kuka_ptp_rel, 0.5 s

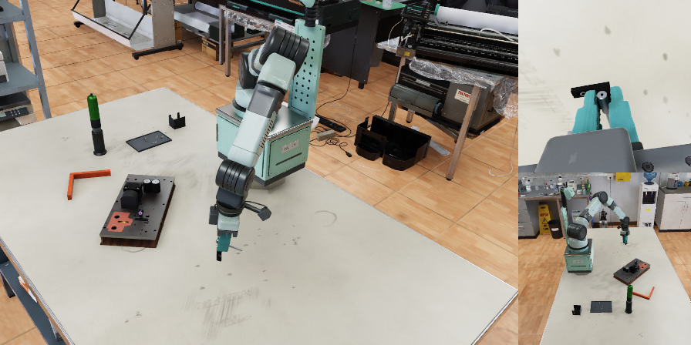R joints -60 57 -27 92 23 41 64, 404 293 102, 4 -14 -99, -62 -78 9, 14. Camera 1001 1020 933, -59 -60 -54, -74 68 5

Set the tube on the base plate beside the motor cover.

PTP_REL {A1 12.29, A2 -3.91, A3 3.02, A4 3.05, A5 -9.24, A6 2.66, A7 -30.01}
GRIP(6.5)
